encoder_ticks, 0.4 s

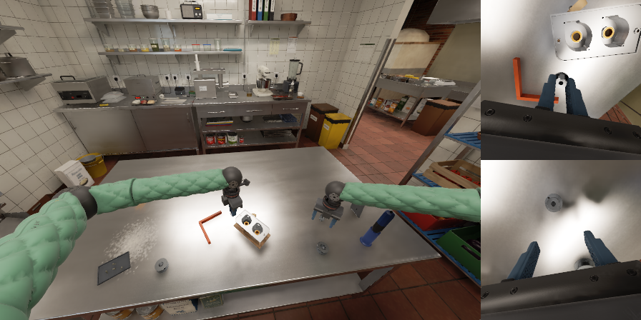R joints 75 77 -106 117 72 -65 84, 568 -477 820, 0 0 -100, -64 -77 0, 72. L joints 69 27 -88 112 70 -90 14, 623 -40 898, -1 0 -100, -94 -34 1, 17. Torso joints 753. Camera 150 -16 1529, 81 -10 -58, -13 -99 0
2906,2929,845,3382,2865,1311,3009,72,2834,2358,1046,3325,2844,1026,2212,17,753

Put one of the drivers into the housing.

2904,2928,844,3382,2863,1312,3011,72,2824,2289,1018,3269,2816,1051,2153,0,755
